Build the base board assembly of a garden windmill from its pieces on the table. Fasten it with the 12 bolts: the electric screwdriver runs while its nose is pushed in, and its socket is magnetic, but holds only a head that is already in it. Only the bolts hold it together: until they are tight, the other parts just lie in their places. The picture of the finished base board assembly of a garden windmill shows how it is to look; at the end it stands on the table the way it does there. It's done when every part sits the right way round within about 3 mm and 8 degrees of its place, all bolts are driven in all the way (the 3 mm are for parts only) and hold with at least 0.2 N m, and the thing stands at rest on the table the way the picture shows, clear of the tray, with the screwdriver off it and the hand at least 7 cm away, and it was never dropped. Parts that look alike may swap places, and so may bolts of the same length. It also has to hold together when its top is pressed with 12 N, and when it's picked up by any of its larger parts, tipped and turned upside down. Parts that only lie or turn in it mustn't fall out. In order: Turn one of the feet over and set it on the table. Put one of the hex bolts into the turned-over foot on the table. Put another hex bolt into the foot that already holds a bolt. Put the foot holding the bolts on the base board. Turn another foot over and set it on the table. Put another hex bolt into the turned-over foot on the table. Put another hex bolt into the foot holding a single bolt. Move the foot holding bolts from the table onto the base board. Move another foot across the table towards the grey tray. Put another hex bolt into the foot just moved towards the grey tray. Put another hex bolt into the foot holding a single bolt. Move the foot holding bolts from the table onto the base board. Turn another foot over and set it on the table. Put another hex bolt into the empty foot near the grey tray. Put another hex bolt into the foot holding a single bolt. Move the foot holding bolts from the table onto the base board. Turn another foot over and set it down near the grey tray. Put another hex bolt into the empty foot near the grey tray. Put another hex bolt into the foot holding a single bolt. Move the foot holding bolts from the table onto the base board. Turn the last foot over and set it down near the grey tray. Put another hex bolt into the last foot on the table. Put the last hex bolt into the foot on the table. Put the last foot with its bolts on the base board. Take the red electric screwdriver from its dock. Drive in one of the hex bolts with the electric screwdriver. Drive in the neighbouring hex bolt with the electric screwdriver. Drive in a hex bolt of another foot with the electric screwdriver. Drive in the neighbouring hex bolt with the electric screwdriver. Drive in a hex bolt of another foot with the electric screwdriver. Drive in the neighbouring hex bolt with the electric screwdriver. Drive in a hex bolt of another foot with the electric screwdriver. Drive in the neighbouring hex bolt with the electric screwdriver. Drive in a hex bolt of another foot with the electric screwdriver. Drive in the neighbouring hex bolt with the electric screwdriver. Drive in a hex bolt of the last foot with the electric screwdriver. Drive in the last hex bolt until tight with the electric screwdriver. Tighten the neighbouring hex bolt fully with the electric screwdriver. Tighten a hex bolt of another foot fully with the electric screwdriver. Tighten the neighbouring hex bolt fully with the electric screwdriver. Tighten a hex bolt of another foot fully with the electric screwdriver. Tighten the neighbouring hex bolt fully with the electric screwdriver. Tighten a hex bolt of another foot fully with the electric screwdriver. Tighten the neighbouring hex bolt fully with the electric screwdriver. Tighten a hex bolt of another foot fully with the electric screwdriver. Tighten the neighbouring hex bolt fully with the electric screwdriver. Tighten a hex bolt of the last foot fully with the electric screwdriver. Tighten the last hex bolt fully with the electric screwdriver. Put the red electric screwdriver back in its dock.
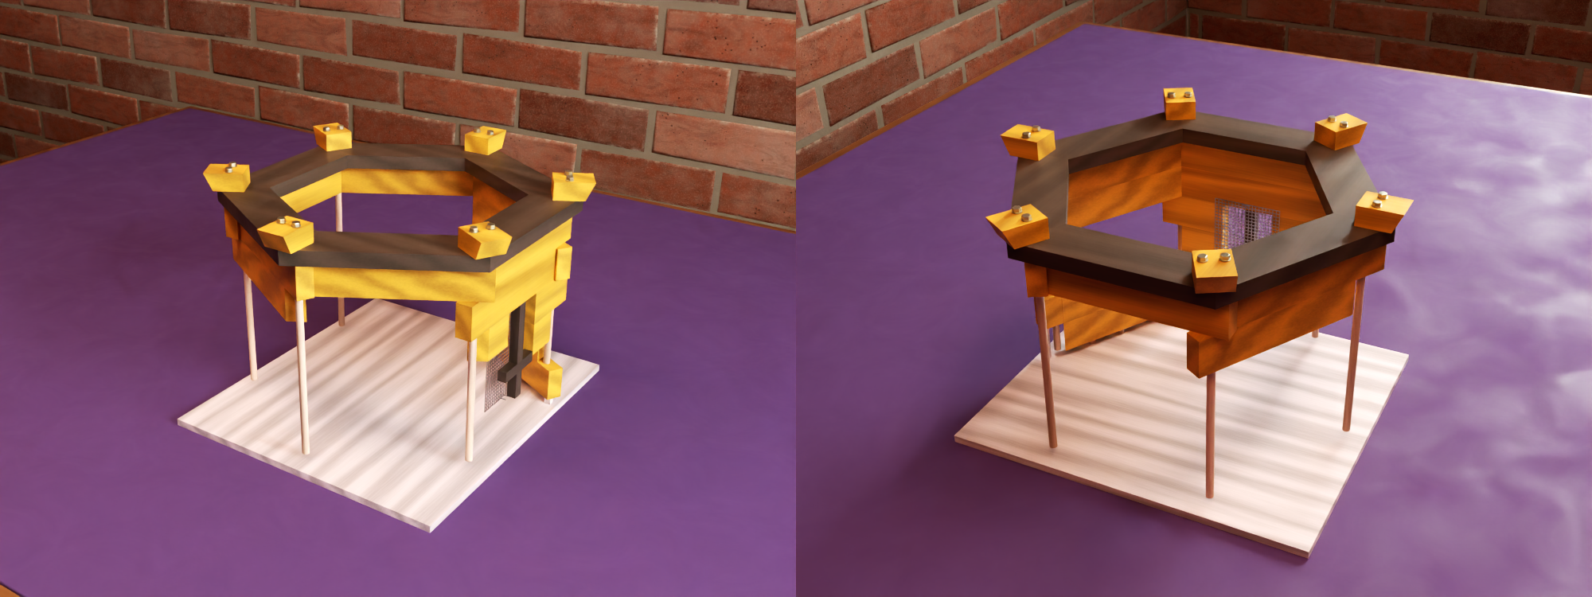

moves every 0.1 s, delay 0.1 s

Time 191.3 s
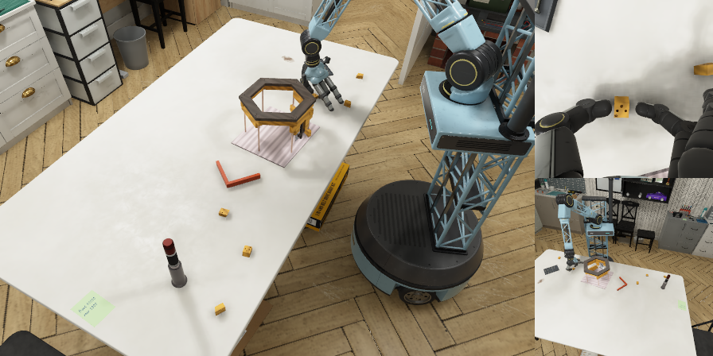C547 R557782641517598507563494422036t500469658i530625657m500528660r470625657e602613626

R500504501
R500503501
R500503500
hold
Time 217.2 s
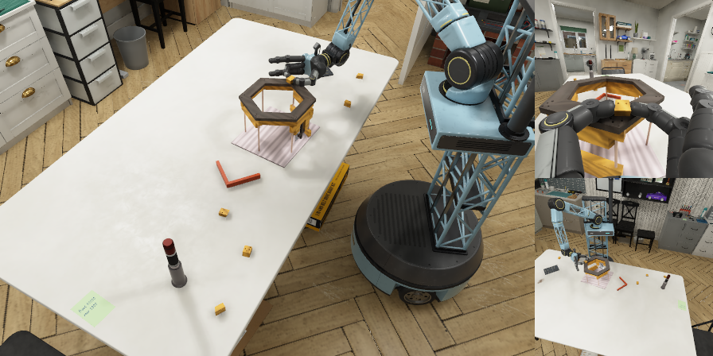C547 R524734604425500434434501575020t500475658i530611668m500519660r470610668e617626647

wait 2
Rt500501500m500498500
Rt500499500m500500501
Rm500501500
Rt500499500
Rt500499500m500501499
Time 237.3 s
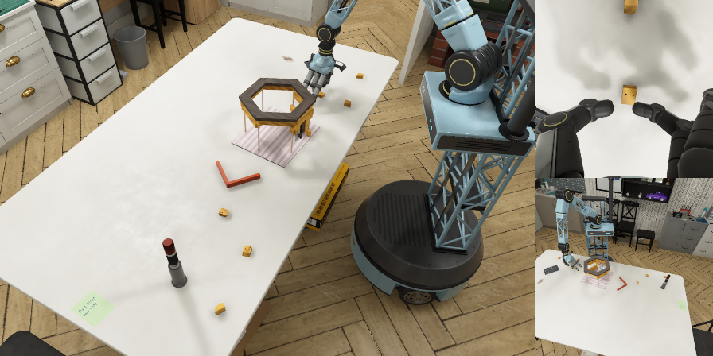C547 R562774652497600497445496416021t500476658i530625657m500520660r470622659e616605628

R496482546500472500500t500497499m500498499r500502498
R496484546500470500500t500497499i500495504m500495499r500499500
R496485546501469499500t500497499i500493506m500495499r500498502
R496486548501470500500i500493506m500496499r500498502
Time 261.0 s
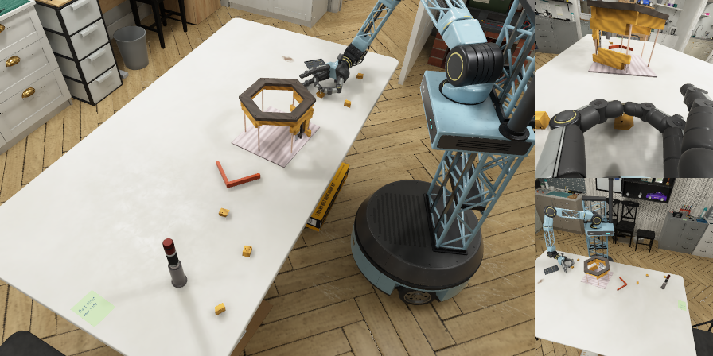C547 R562775643437523426423492563000t500487658i530600673m500509660r470600674e650654673

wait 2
R500500500
hold
Rm500495497
hold
R500500500
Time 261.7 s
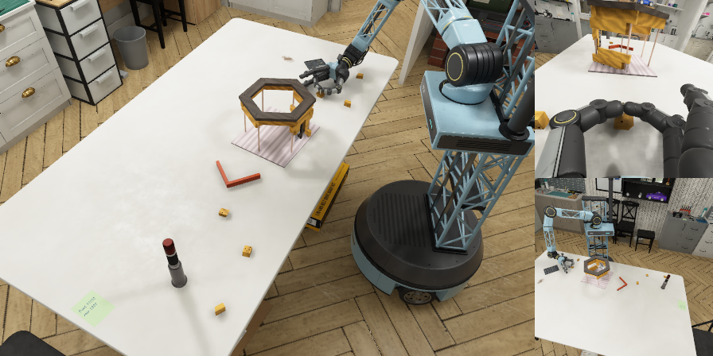C547 R562775643437523426423492563000t500487658i530600673m500509660r470600674e650654673

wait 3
R500500499
hold
hold
R500501500
hold
R499501500
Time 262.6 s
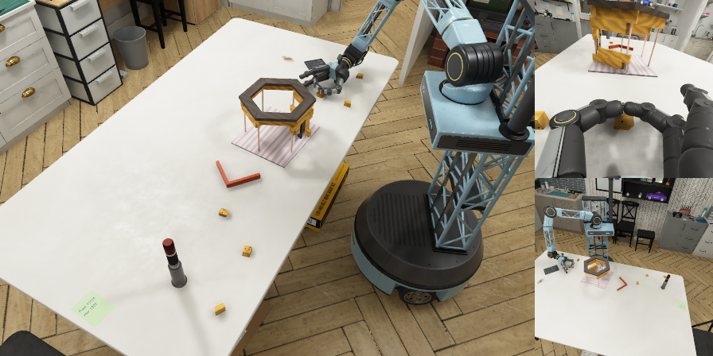C547 R562775643437523426423492563000t500487658i530600673m500509660r470600674e650655673

hold
hold
hold
R500500499
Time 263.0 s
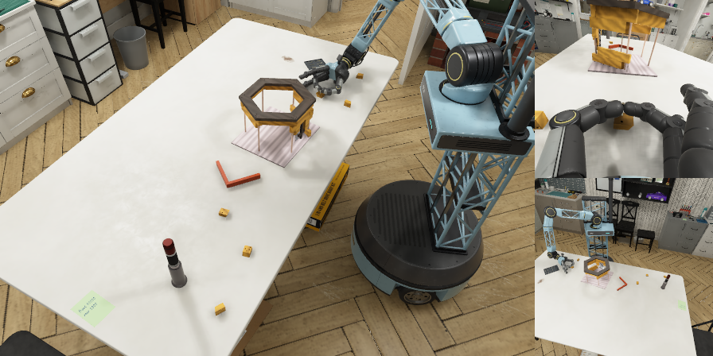C547 R562776643437523426423492563000t500487658i530600673m500509660r470600674e649655673

hold
hold
R500500500
hold
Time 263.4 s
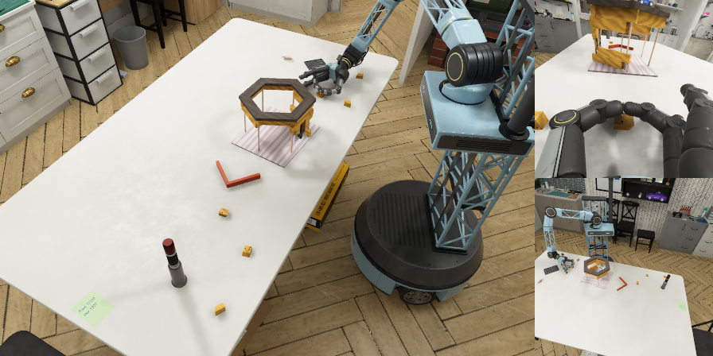C547 R562776643437523426423492563000t500487658i530600673m500509660r470600674e649655673

hold
hold
R500500501
R499500501
hold
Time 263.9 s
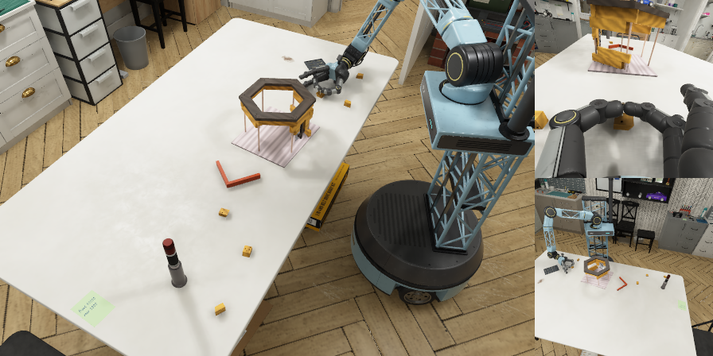C547 R562776643437523426423492563000t500487658i530600673m500509660r470600674e649655673

R499500499
R500501499
hold
hold
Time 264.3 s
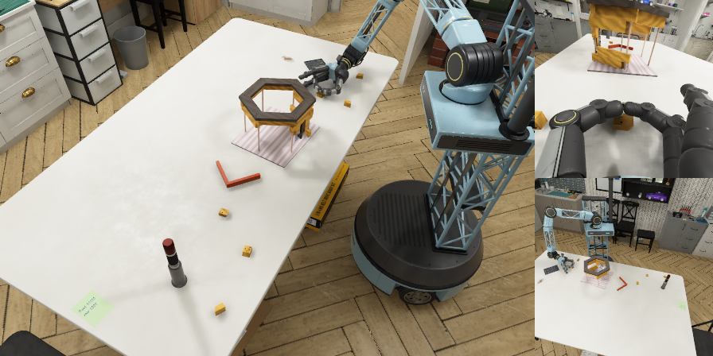C547 R562776643437523426423492563000t500487658i530600673m500509660r470600674e649655673

R500500500
R500501500
hold
hold
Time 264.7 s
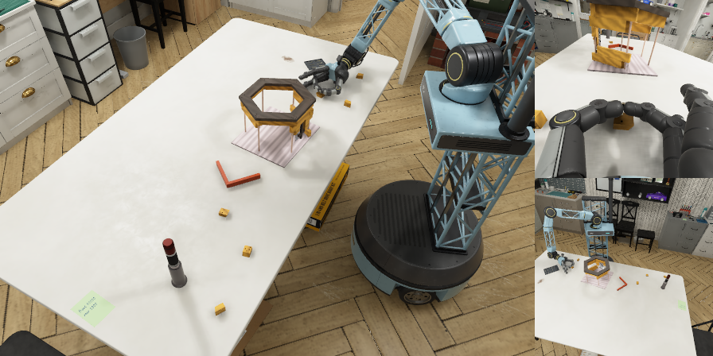C547 R562776643437523426423492563000t500487658i530600673m500509660r470600674e649655673

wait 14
Rt500502499m500497498
Rt500501500m500499500
Rt500499500m500501500
hold
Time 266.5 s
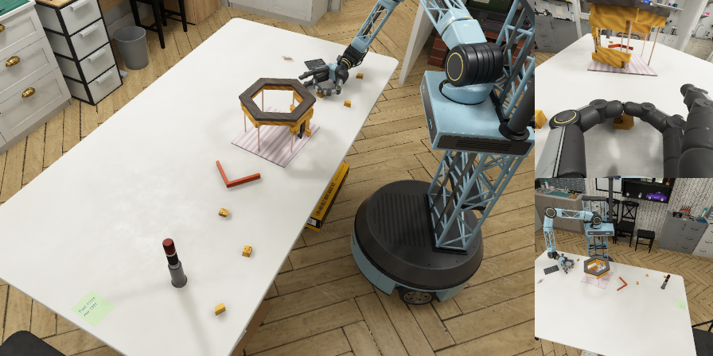C547 R562776643437523426423492563000t500487658i530600673m500509660r470600674e649656673

Rt500498500m500502500
Rt500498500m500502500
Rt500496500m500504500
Rt500498500
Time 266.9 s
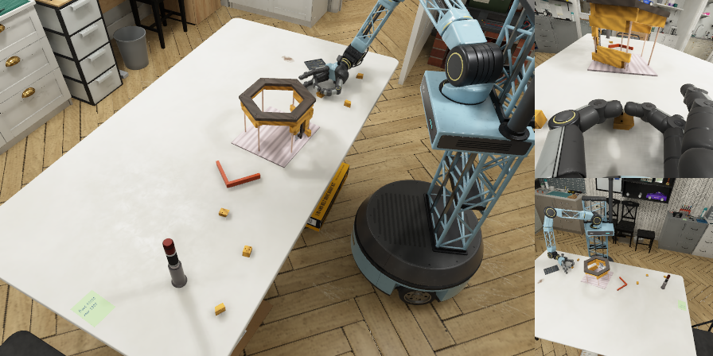C547 R562776643437523426423492563003t500485658i530600673m500511660r470600674e649656673

hold
hold
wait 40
R500495501
R501489503
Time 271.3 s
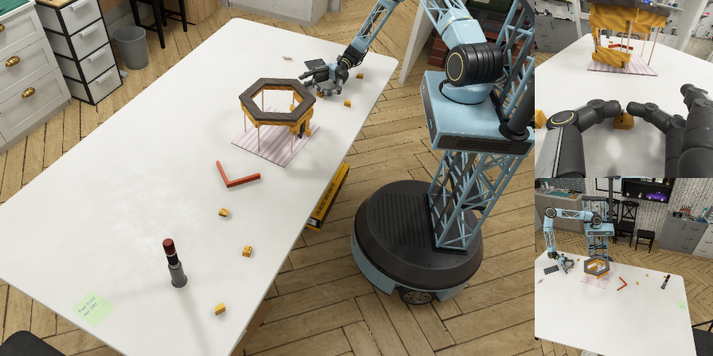C547 R562776643437523426423492563007t500483658i530600673m500514660r470600674e649656673

R502484510503503497500i500508496m500501500r500508495
R503482516507508494500i500515491r500516490
R503480521511512490500i500516490r500516489e517451485
R504481524513515486500i500515489r500515489e521445480
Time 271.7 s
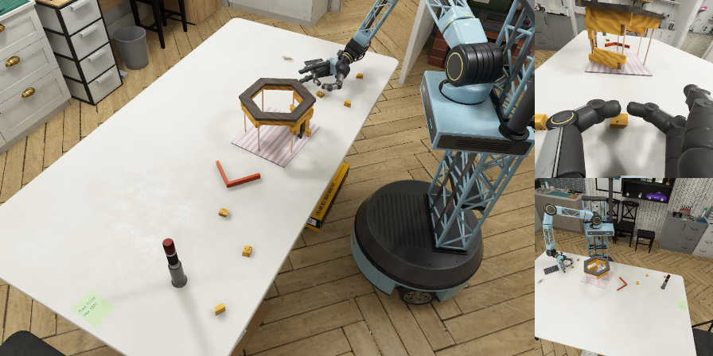C547 R562771647434528430426492567008t500483658i530607670m500515660r470607670e651646670

R503483524513517484500i500511492r500510492
R503486522513517483500i500507494r500507494
R502488520513517481500i500504497r500504497
R503489520512518480500i500502498
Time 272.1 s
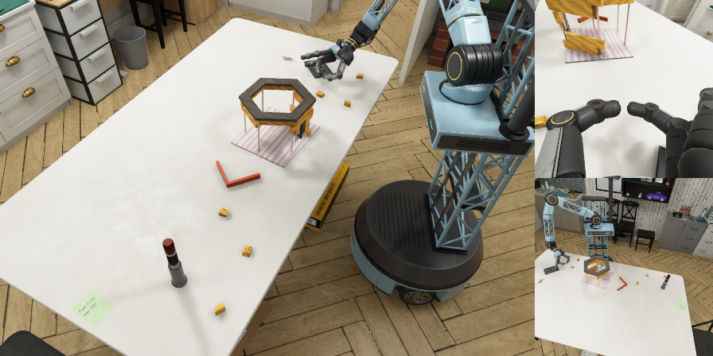C547 R564765657430554454442494581009t500483658i530622659m500515660r470622659e656624660

R503490521511518479500r500501499
R501491521510518478500e470459456
R500492520509517479500e466467458
R500494517507515481500r500504497e466476463
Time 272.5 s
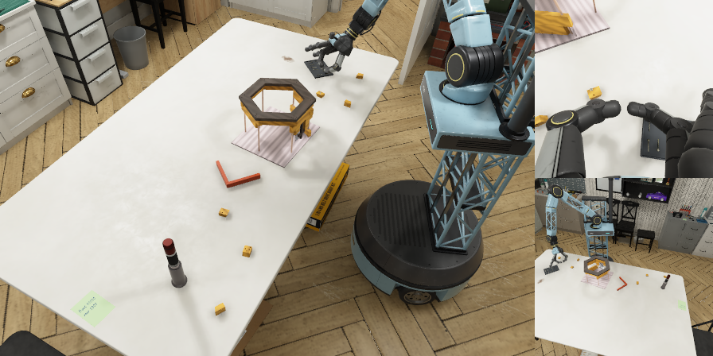C547 R565761667441578480463496593009t500483658i530624657m500515660r470623659e648605644

R500495515505512484500r500503497e466484469
R499497514504510486500r500503497e464489471
R499498513503510486500e462493472
R500500513502509487500
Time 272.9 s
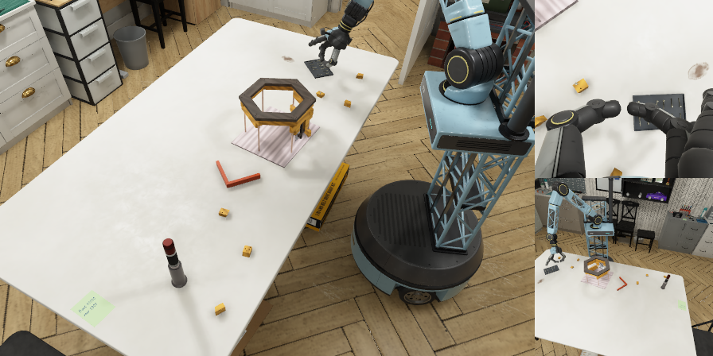C547 R566759674458591496481496598009t500483658i530624657m500515660r470624657e635597631

R500502513502509487500e460502476
R500505513501509487500e460507479
R499510513501510486500e456513481
R499514513500510485500e453519483
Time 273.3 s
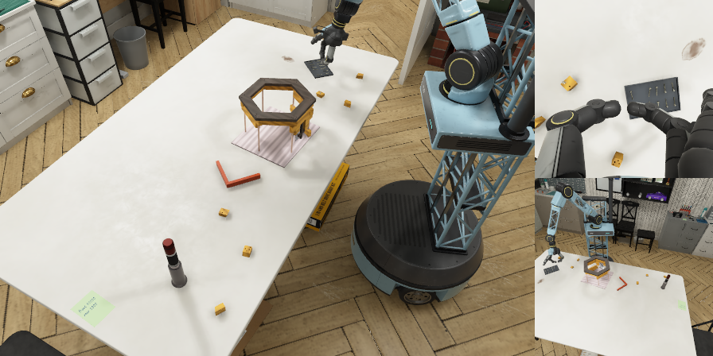C547 R567760680474597502494496600009t500483658i530624657m500515660r470624657e620598623

R499520510500511484500
R499526507500511484500
R499526503500507488500
R500520500
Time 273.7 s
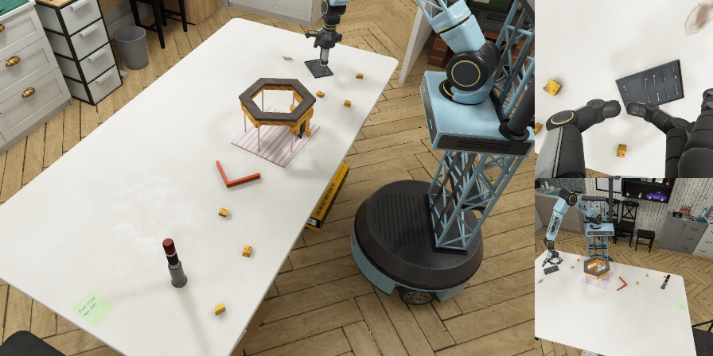C547 R567767684495600503509497600009t500483658i530624657m500515660r470624657e600607617

R502511500
hold
hold
hold
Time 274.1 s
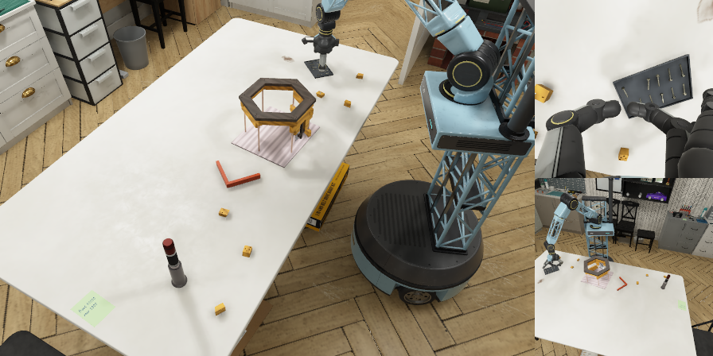C547 R567773684500600503511497599009t500483658i530624657m500515660r470624657e595612616

hold
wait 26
R498504500
R495510502500498500500
R493514502500496500500
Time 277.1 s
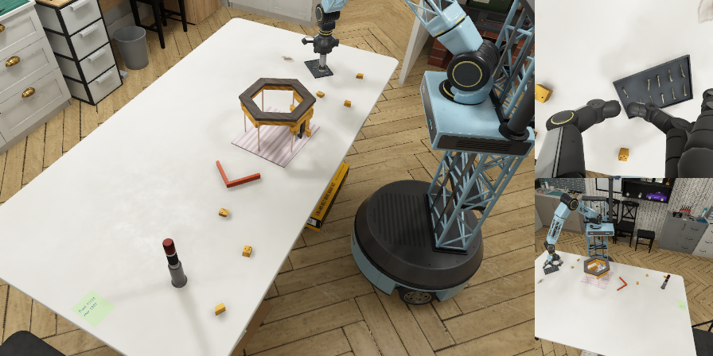C547 R567773684500600503511497599009t500483658i530624657m500515660r470624657e594613616

R493514502501496500500
R495513501501496500500
R497511500500497500500
R499508501500498500500
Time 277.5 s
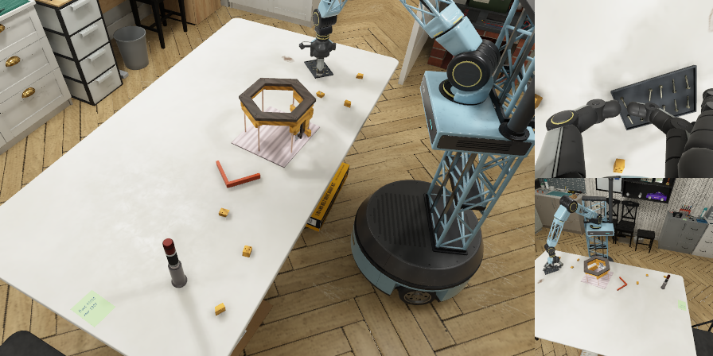C547 R564779685500600504506496600009t500483658i530624657m500515660r470624657e592617619

R500505500
R500504500
R500503500
R500502501500499500500
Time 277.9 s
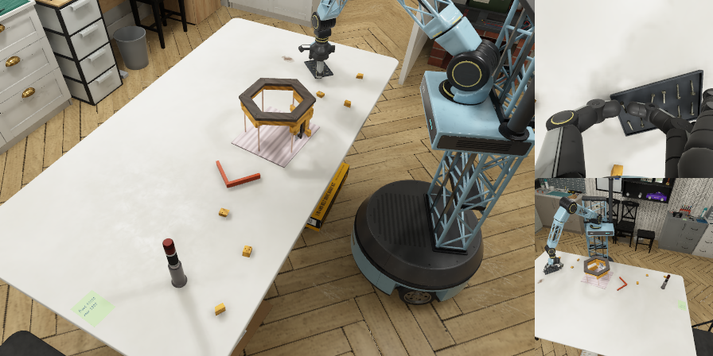C547 R564782685500600504504496600009t500483658i530624657m500515660r470624657e591619620

R499501503t500499500
R498501505
R499501505
R499501505t500499501
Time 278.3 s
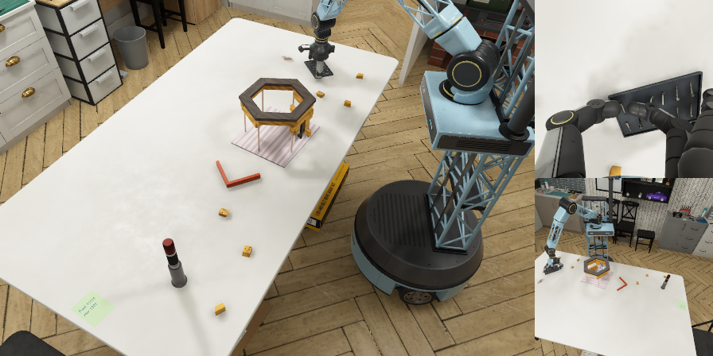C547 R564782686500600504503496600009t500483657i530624657m500515660r470624657e591620621

R500501505
hold
hold
R500500500
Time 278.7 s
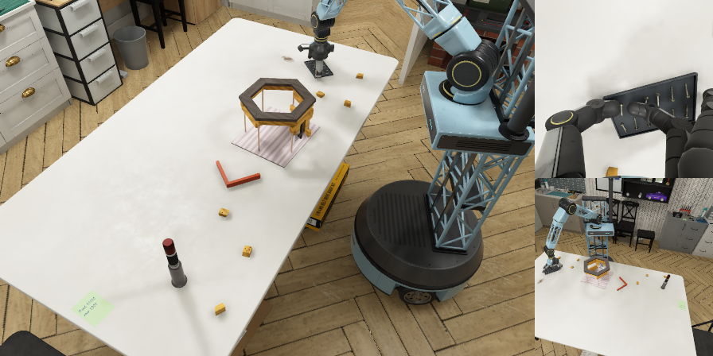C547 R563782688500600504503496600009t500483658i530624657m500515660r470624657e591621622

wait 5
Rt500501501m500498500
Rt500505500m500495500
Rm500495500
Rt500505500m500495500
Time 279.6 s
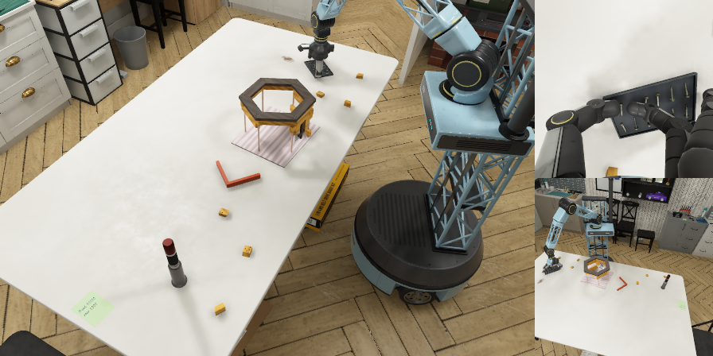C547 R563782688500600504503496600006t500484658i530624657m500513660r470624657e591621622

Rt500504500m500495500
Rt500501500m500499500
Rt500501499i500498502m500497498r500498502
Rt500501498i500494505r500493506
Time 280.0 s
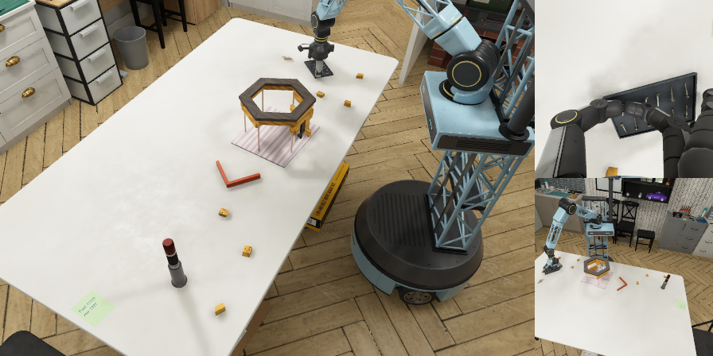C547 R563782688500600504503496600000t500487659i530624657m500510661r470624657e591621622

Rt500502498i500493506m500496498
Ri500492506r500493506
Ri500492506r500494504
hold
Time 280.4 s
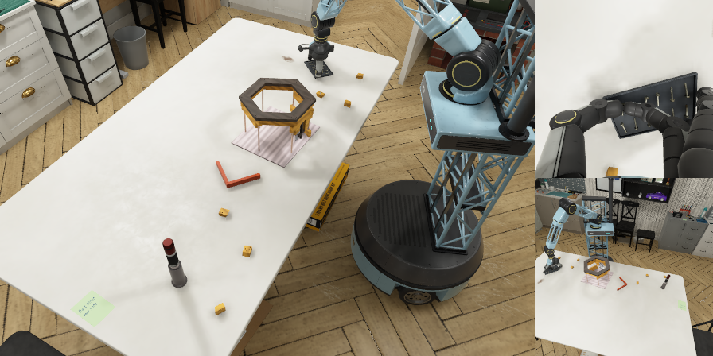C547 R563783688500600504503496600000t500487658i530618663m500509660r470618663e591621622

R500498500t500503498i500493505m500495497r500496502
R501496499t500504498i500492505m500494497r500492505
R501492499i500492505
R501489500i500492505r500493504
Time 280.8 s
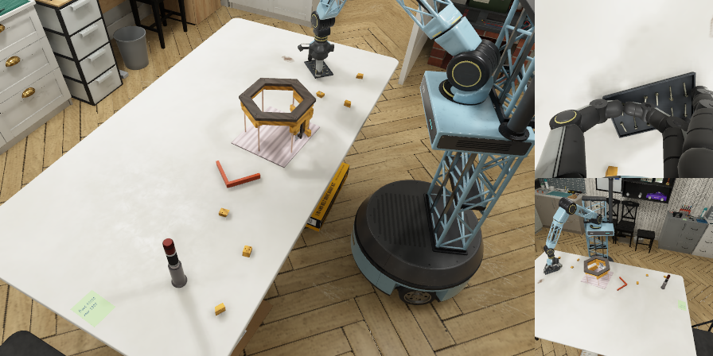C547 R563782688500600504503496600000t500487658i530612667m500509660r470611667e591620621

R500489501i500493504r500493504
Ri500494504
Rr500496503
Ri500497501
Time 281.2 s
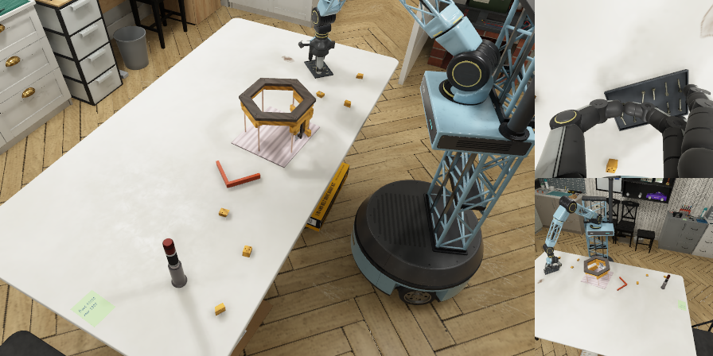C547 R564778688500600504503496600000t500487658i530603672m500509660r470603672e592618620

Rr500498501
Ri500499500
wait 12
R500496500
R499489500500499500500
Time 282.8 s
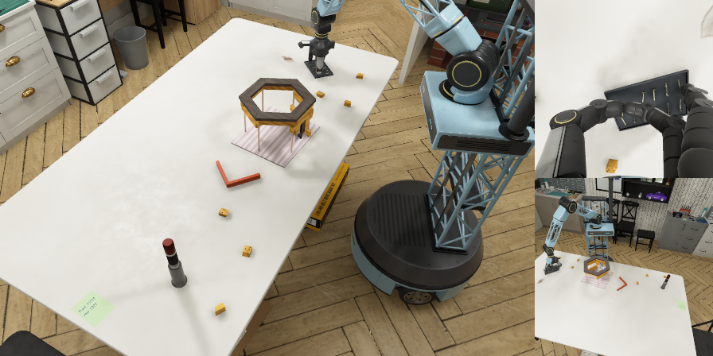C547 R564778688500600504503496600000t500487658i530600674m500509660r470600674e592618620

R499480497500493500500
R499472493500485500500
R500471486500478501500
R500475479500473502500
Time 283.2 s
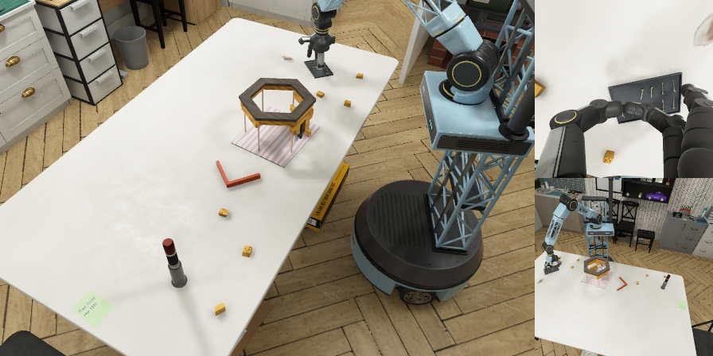C547 R563771687500600504492496600000t500487658i530600674m500509660r470600674e596612618

R500484477499475503500
R500492482497482505500
R501498488496488507500
R501500491495490508500
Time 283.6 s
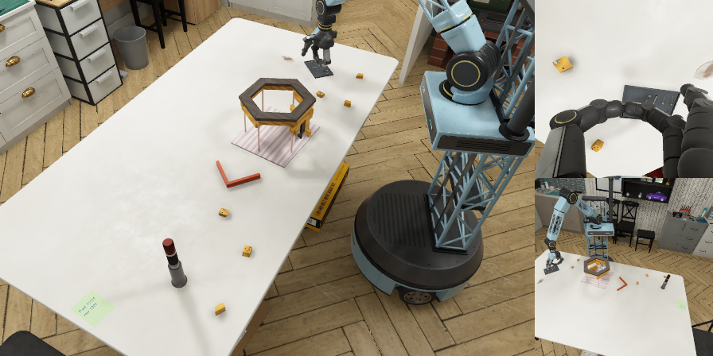C547 R563763679494600502460495591000t500487658i530600674m500509660r470600674e606603617

R501500492495491508500
R500501493495492508500
R501501493494493509500m500495498
R501501492494493509500
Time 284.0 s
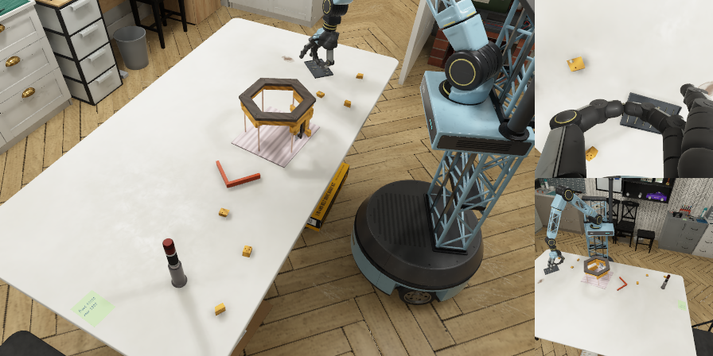C547 R563763675483599495448496585000t500487658i530600674m500509660r470600674e617601625

R501501493494493509500
R501502493494493508500
R501502493493493508500
R501502493492493509500
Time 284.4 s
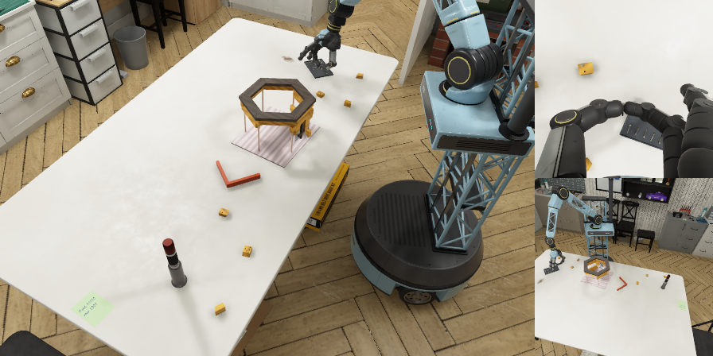C547 R563764671473595485439495579000t500487658i530600674m500509661r470600674e629603635

R501502494492493509500
R501502494492494509500
R500503492492494509500
R500503492491494510500
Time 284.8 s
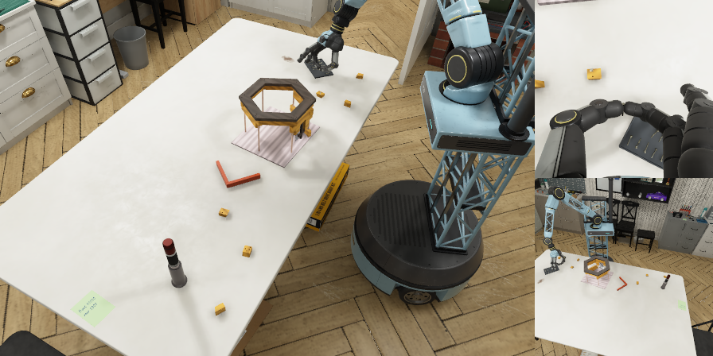C547 R563764668464589473432495573000t500487658i530600674m500509661r470600674e640608645

R501503492490494510500
R501503493489494510500
R500503492489494510500
R500504491489495510500
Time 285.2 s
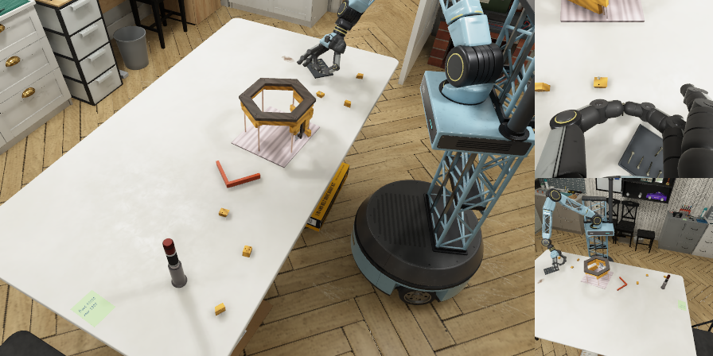C547 R563765664456579458426494567000t500487658i530600674m500509661r470600674e650617655

R501504491488496510500e525533524
R501504490487498510500
R501505489487499510500
R500505488487499511500
